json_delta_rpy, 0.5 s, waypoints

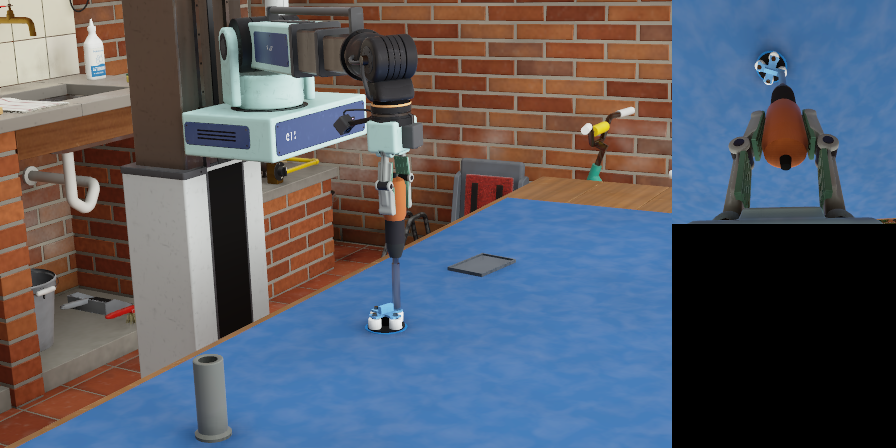R 574 -373 965, 1 2 -100, 0 100 2, 37. Base. Camera 1467 -1854 1379, -55 80 -25, 83 55 -4

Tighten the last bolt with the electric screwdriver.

{"arm": {"position": {"x": 0.0, "y": 0.0, "z": -4.0}, "rotation": {"roll": 0.3, "pitch": 0.1, "yaw": 0.0}, "grip": 0.21}, "base": {"forward": 0.1, "left": 0.3, "turn_left": 0.0}}
